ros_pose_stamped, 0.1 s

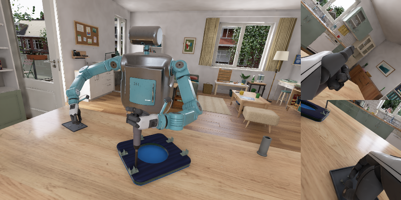R 403 -335 18, -7 26 -96, 92 39 4, 0, tips 18 36 107, 19 58 108, 7 44 74. L 638 109 264, 0 -100 7, -100 0 -3, 0, tips 65 -95 80, 22 -33 65, 5 -30 61. Base. Camera 1108 356 497, -91 -27 -30, -31 95 7
right_pose: {position: {x: 0.4026, y: -0.3348, z: 0.0184}, orientation: {x: -0.547, y: -0.826, z: -0.088, w: 0.102}}
right_gripper: {position: 0.0005}
right_thumb: {thumb_x: 0.0180, thumb_y: 0.0355, thumb_z: 0.1066}
right_index: {index_x: 0.0186, index_y: 0.0583, index_z: 0.1079}
right_middle: {middle_x: 0.0066, middle_y: 0.0437, middle_z: 0.0741}
left_pose: {position: {x: 0.6380, y: 0.1091, z: 0.2638}, orientation: {x: 0.475, y: -0.487, z: 0.525, w: 0.512}}
left_gripper: {position: 0.0000}
left_thumb: {thumb_x: 0.0650, thumb_y: -0.0952, thumb_z: 0.0796}
left_index: {index_x: 0.0215, index_y: -0.0333, index_z: 0.0651}
left_middle: {middle_x: 0.0045, middle_y: -0.0298, middle_z: 0.0613}
base: {forward: 0.0000, left: 0.0000, turn_left: 0.000}

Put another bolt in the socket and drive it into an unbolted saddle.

right_pose: {position: {x: 0.4025, y: -0.3348, z: 0.0185}, orientation: {x: -0.547, y: -0.826, z: -0.089, w: 0.102}}
right_gripper: {position: 0.0006}
right_thumb: {thumb_x: 0.0180, thumb_y: 0.0355, thumb_z: 0.1067}
right_middle: {middle_x: 0.0065, middle_y: 0.0439, middle_z: 0.0739}
left_pose: {position: {x: 0.6390, y: 0.1090, z: 0.2617}, orientation: {x: 0.476, y: -0.489, z: 0.523, w: 0.510}}
left_thumb: {thumb_x: 0.0633, thumb_y: -0.0958, thumb_z: 0.0797}
left_index: {index_x: 0.0215, index_y: -0.0357, index_z: 0.0614}
left_middle: {middle_x: 0.0047, middle_y: -0.0344, middle_z: 0.0577}
base: {forward: -0.0002, left: 0.0002, turn_left: 0.000}
